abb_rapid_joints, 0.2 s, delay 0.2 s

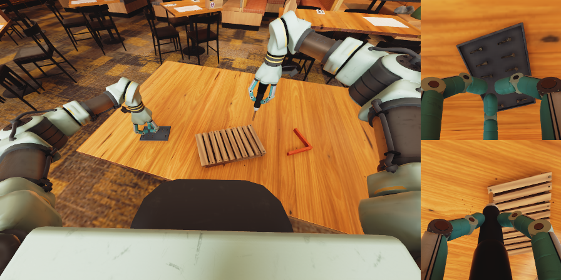R joints 95 29 -89 71 -125 115 34, 606 -202 212, 0 0 -100, -87 50 0, 23, tips 0 -18 146, 16 9 146, -19 12 146. L joints 70 45 -77 82 -136 104 16, 551 321 43, 0 0 -100, 97 22 0, 12, tips 0 14 132, 12 -7 132, -12 -7 133. Torso joints 333. Base. Camera 101 2 598, 58 1 -81, 2 -100 0
T_ROB_R: MoveAbsJ [95.2,28.9,-89.3,71.0,-125.2,115.3,33.7], vmax, fine, tool0;
T_ROB_R: g_MoveTo 22.7;
T_ROB_R: Set_thumb [0.0,-17.6,146.4];
T_ROB_R: Set_index [15.5,9.4,146.2];
T_ROB_R: Set_middle [-19.0,11.6,146.4];
T_ROB_L: MoveAbsJ [70.0,45.4,-77.5,81.8,-136.3,103.8,15.7], vmax, fine, tool0;
T_ROB_L: g_MoveTo 11.7;
T_ROB_L: Set_thumb [0.0,14.1,132.4];
T_ROB_L: Set_index [12.0,-6.5,132.2];
T_ROB_L: Set_middle [-11.7,-7.2,132.5];
Set_torso [333.2];
Set_base [0.0,0.0,0.0];

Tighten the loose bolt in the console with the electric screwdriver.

T_ROB_R: MoveAbsJ [96.3,35.9,-87.9,85.1,-125.0,117.5,40.0], vmax, fine, tool0;
T_ROB_R: g_MoveTo 7.8;
T_ROB_R: Set_thumb [0.0,4.4,134.5];
T_ROB_R: Set_index [-8.9,-5.0,129.2];
T_ROB_R: Set_middle [7.8,-4.3,129.4];
T_ROB_L: MoveAbsJ [70.0,45.5,-77.5,82.0,-136.3,103.8,15.9], vmax, fine, tool0;
T_ROB_L: Set_thumb [0.0,13.7,132.2];
T_ROB_L: Set_index [11.7,-6.9,132.3];
T_ROB_L: Set_middle [-11.5,-7.2,132.2];
Set_base [0.0,0.2,0.0];
